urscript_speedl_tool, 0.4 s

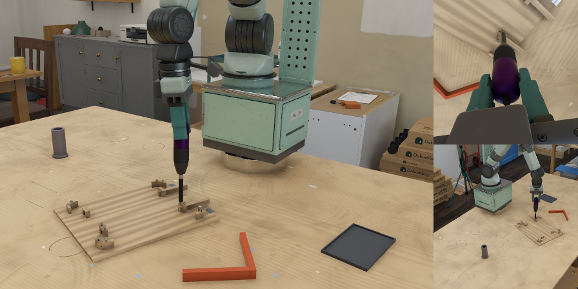R -69 285 916, 10 99 -1, 11 0 99, 34. Camera 485, 1 33 95, 100 -2 0

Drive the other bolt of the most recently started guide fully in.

speedl(in_tool([-0.011, -0.039, -0.004, -0.22, 0.05, 0.02]), a=5)
rq_move(255)
